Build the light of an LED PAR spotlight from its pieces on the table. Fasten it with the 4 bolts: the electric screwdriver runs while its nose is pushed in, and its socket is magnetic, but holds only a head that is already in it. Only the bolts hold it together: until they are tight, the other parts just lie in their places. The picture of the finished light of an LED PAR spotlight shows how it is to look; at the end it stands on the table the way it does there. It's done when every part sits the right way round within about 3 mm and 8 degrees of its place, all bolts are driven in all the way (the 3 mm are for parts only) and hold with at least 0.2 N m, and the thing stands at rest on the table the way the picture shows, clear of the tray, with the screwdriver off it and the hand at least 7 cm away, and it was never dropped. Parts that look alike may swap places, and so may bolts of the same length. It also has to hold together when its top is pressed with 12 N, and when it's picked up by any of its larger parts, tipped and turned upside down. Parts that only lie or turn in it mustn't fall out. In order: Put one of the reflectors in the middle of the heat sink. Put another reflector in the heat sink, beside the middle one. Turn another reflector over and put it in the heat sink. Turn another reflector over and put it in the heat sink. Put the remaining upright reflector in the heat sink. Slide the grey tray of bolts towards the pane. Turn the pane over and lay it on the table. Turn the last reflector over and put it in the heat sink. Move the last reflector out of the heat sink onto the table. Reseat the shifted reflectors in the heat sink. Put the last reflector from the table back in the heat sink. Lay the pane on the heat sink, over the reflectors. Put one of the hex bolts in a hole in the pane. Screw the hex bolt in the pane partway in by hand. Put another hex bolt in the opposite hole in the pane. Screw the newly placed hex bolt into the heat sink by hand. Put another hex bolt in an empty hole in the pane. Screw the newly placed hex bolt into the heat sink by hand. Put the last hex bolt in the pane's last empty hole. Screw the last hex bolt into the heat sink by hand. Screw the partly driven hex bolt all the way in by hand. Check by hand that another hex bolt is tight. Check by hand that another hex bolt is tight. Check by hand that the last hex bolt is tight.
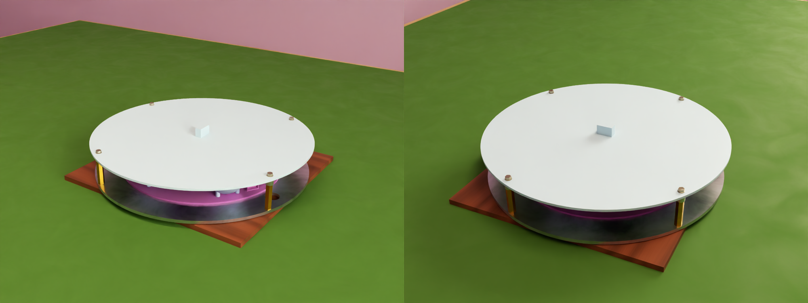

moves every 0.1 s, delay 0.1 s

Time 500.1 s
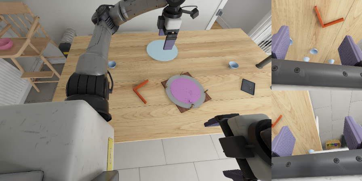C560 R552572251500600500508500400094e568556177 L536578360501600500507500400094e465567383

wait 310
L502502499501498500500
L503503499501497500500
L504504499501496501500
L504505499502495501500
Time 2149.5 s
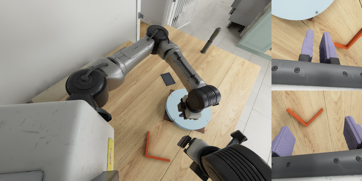C560 R550603246513598512570500428094e568576165 L560628289501600500494500400016e524577363

hold
hold
hold
hold
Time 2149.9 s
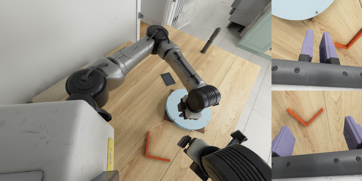C560 R550603246513598512570500428094e568576165 L560628289501600500494500400016e524577363

done
